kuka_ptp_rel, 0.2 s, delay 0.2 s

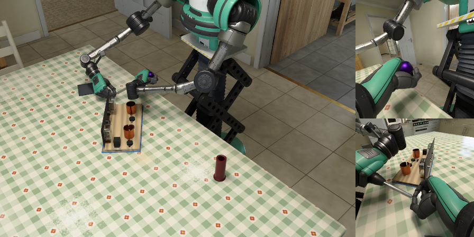R joints 37 27 -34 52 94 -85 -48, 436 -162 26, -58 33 -74, 51 86 -1, 0, tips 18 39 106, 19 51 108, 7 45 63, -10 43 56, -22 42 51. L joints 33 6 -52 65 101 -94 -70, 255 -92 76, -68 -18 -71, 31 80 -51, 0, tips 35 -64 102, 20 -38 69, 5 -36 68, -9 -32 64, -22 -30 62. Torso joints 316. Base. Camera 989 1219 1069, -43 -64 -63, -83 56 -1

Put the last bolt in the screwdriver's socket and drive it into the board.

R: SET_thumb({thumb_x 1.0, thumb_y 1.1, thumb_z -0.1})
R: SET_middle({middle_x 0.0, middle_y 1.2, middle_z -1.3})
L: PTP_REL {A1 0.22, A2 -0.34, A3 -0.03, A4 -0.79, A5 -0.05, A6 -0.05, A7 -0.38}
